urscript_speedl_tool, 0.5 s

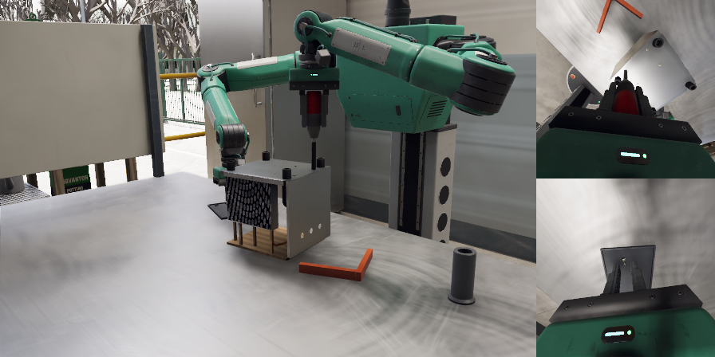R -109 413 1362, 0 100 0, -87 0 -48, 20. L 102 139 1111, -1 100 -2, -100 -1 6, 34. Camera 438, -1 24 97, 100 3 0

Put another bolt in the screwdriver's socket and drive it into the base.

speedl(in_tool([0.000, 0.000, 0.000, 0.00, 0.00, 0.00]), a=5) # right
rq_move(210) # right
speedl(in_tool([0.000, 0.001, 0.000, 0.00, 0.00, 0.00]), a=5) # left
rq_move(199) # left
